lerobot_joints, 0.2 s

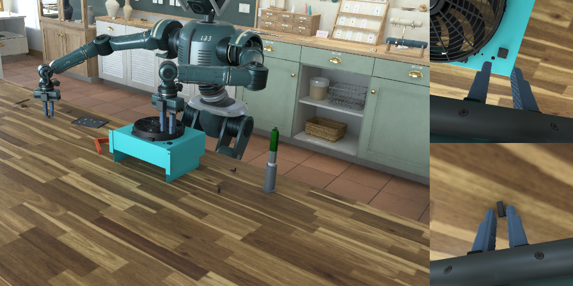R joints 65 68 -92 43 -78 66 118, 410 -653 20, 0 -1 -100, -57 82 -1, 16. L joints 86 40 -84 89 -94 93 -130, 512 203 195, 0 0 -100, -2 100 0, 29. Torso joints 387. Base. Camera 1641 1207 770, -75 -53 -38, -59 80 5
{"right_j1.pos": 65.1, "right_j2.pos": 67.9, "right_j3.pos": -91.7, "right_j4.pos": 43.3, "right_j5.pos": -77.9, "right_j6.pos": 66.3, "right_j7.pos": 118.0, "right_grip.pos": 15, "left_j1.pos": 85.8, "left_j2.pos": 40.1, "left_j3.pos": -83.8, "left_j4.pos": 89.1, "left_j5.pos": -93.7, "left_j6.pos": 93.5, "left_j7.pos": -130.4, "left_grip.pos": 26, "t1.pos": 387.4, "forward.pos": 0.0, "left.pos": 0.0, "turn_left.pos": 0.0}

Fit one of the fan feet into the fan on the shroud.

{"right_j1.pos": 65.1, "right_j2.pos": 67.9, "right_j3.pos": -91.7, "right_j4.pos": 43.3, "right_j5.pos": -77.9, "right_j6.pos": 66.3, "right_j7.pos": 118.0, "right_grip.pos": 12, "left_j1.pos": 85.8, "left_j2.pos": 40.1, "left_j3.pos": -83.8, "left_j4.pos": 89.1, "left_j5.pos": -93.7, "left_j6.pos": 93.5, "left_j7.pos": -130.4, "left_grip.pos": 26, "t1.pos": 387.4, "forward.pos": 0.0, "left.pos": 0.0, "turn_left.pos": 0.0}
